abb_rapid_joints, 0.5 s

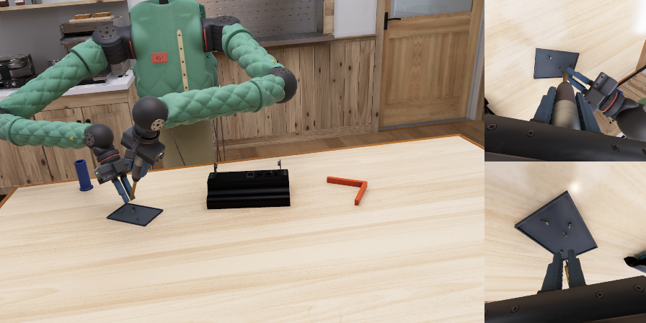R joints 56 51 -72 115 55 -62 -156, 751 -153 59, 39 33 -86, -64 77 1, 10. L joints 75 17 -76 76 -75 91 24, 821 -94 182, -40 -34 -85, -44 -74 50, 31. Torso joints 661. Base. Camera 1909 113 635, -92 8 -39, 12 99 -8
T_ROB_R: MoveAbsJ [55.8,50.6,-71.5,114.9,54.8,-61.6,-156.2], vmax, fine, tool0;
T_ROB_R: g_MoveTo 10.0;
T_ROB_L: MoveAbsJ [75.5,17.4,-75.6,75.6,-74.9,91.5,24.0], vmax, fine, tool0;
T_ROB_L: g_MoveTo 30.8;
Set_torso [661.3];
Set_base [0.0,0.0,0.0];

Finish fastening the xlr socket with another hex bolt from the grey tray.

T_ROB_R: MoveAbsJ [56.7,50.0,-72.1,114.6,56.0,-64.2,-156.3], vmax, fine, tool0;
T_ROB_L: MoveAbsJ [78.6,21.5,-75.1,79.9,-75.4,94.1,23.2], vmax, fine, tool0;
T_ROB_L: g_MoveTo 20.9;
